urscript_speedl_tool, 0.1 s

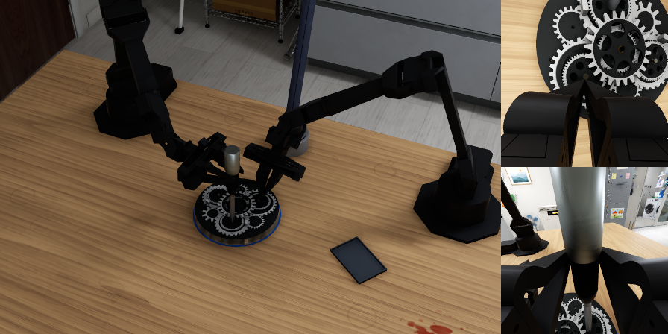R -49 1039 1095, 83 10 -56, -56 1 -83, 29. L 13 1187 1183, -30 92 -26, -88 -16 45, 0. Camera 1231, -1 68 73, 100 1 0

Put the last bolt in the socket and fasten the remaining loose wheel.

speedl(in_tool([0.000, 0.000, 0.000, 0.00, 0.00, 0.00]), a=5) # right
rq_move(185) # right
speedl(in_tool([0.000, 0.000, 0.000, 0.00, 0.00, 0.00]), a=5) # left
rq_move(255) # left
